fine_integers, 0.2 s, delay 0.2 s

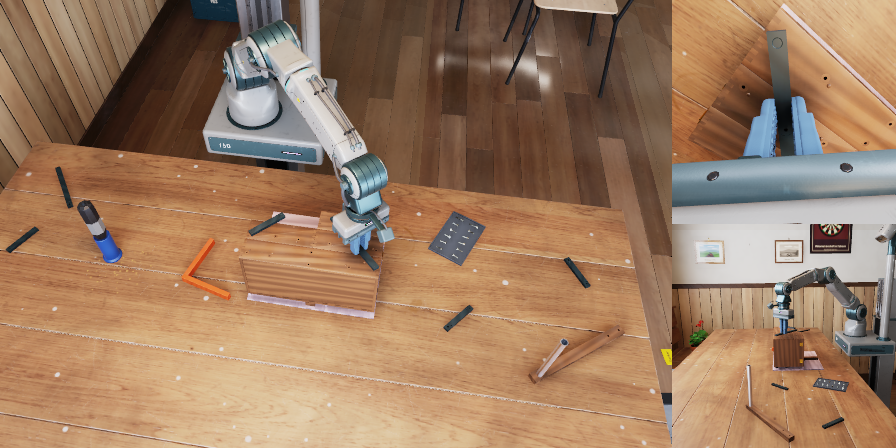R 578 374 964, 0 0 -100, 69 -73 0, 13. Base. Camera 1256 423 1937, -60 -9 -80, -15 99 0
57784,37366,96389,29183,11610,-40,1281,0,0,0

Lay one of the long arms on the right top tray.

57828,37180,95454,29244,11632,129,0,0,0,1
